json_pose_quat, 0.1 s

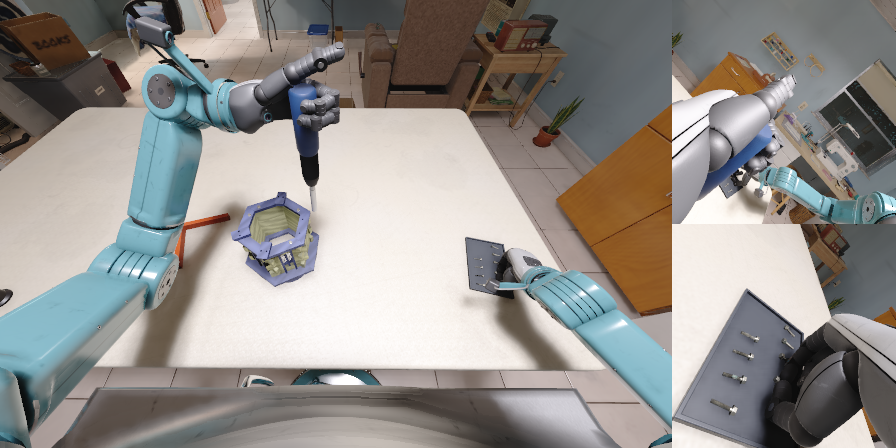R 380 -401 -3, 6 -7 -100, 89 -45 9, 0, tips 18 40 104, 19 55 106, 7 44 71. L 406 11 381, -77 -63 2, -63 77 4, 0, tips 67 -94 80, 22 -46 81, 5 -42 78. Base. Head 0 55. Camera 167 0 525, 57 0 -82, 0 -100 0
{"right": {"position": [0.380, -0.401, -0.003], "rotation": [0.045, 0.852, 0.521, 0.008], "gripper": 0.000, "thumb": [0.018, 0.040, 0.104], "index": [0.019, 0.055, 0.106], "middle": [0.007, 0.044, 0.071]}, "left": {"position": [0.406, 0.011, 0.381], "rotation": [0.676, 0.249, -0.655, 0.227], "gripper": 0.000, "thumb": [0.067, -0.094, 0.080], "index": [0.022, -0.046, 0.081], "middle": [0.005, -0.042, 0.078]}, "base": [0.000, 0.000, 0.000], "head": [0.002, 0.961]}

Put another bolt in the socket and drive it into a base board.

{"right": {"position": [0.378, -0.400, -0.003], "rotation": [0.022, 0.851, 0.523, 0.038], "thumb": [0.019, 0.041, 0.104], "index": [0.019, 0.053, 0.105], "middle": [0.007, 0.044, 0.068]}, "left": {"rotation": [0.674, 0.250, -0.657, 0.226], "thumb": [0.063, -0.096, 0.080], "index": [0.023, -0.046, 0.076], "middle": [0.005, -0.043, 0.073]}}
